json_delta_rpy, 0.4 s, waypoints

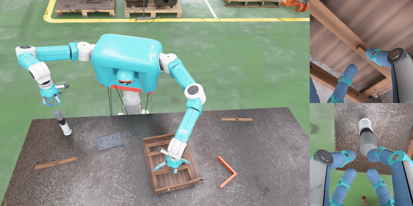R 443 -293 271, 0 0 -100, 92 -39 0, 26, tips 0 -20 123, 20 0 123, 0 20 123, -20 0 123. L 600 374 77, 0 0 -100, -92 -39 0, 21, tips 0 17 123, 96 0 109, 0 -17 123, -92 0 112. Base. Camera 1057 310 1105, -65 -7 -76, -16 99 4

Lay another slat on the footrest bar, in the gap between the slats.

{"right": {"position": {"x": 0.2, "y": 0.0, "z": -0.1}, "index": {"index_x": -0.1, "index_y": 0.0, "index_z": 0.0}, "middle": {"middle_x": 0.0, "middle_y": 0.1, "middle_z": 0.0}, "ring": {"ring_x": 0.1, "ring_y": 0.0, "ring_z": 0.0}}, "left": {"position": {"x": -0.9, "y": 2.5, "z": 16.6}, "rotation": {"roll": 0.0, "pitch": 0.1, "yaw": 0.5}, "thumb": {"thumb_x": 0.0, "thumb_y": -0.2, "thumb_z": 0.0}, "index": {"index_x": 0.4, "index_y": 0.0, "index_z": -0.5}, "middle": {"middle_x": 0.0, "middle_y": 0.3, "middle_z": 0.2}, "ring": {"ring_x": -4.0, "ring_y": 0.0, "ring_z": -3.9}}}
